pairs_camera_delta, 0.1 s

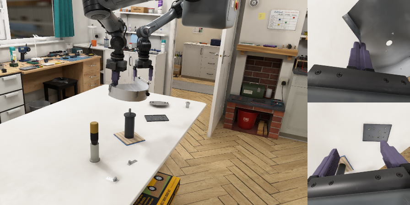R -70 -149 1595, -6 94 33, 91 -9 41, 94. L -202 -102 1309, -14 93 35, 95 23 -21, 2. Base. Camera 652, 6 -94 -33

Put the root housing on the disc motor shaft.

R: position x=+0 y=+0 z=+0 | L: position x=+0 y=+3 z=+1 rotation rx=+0.0 ry=+0.2 rz=-0.7 grip=-2
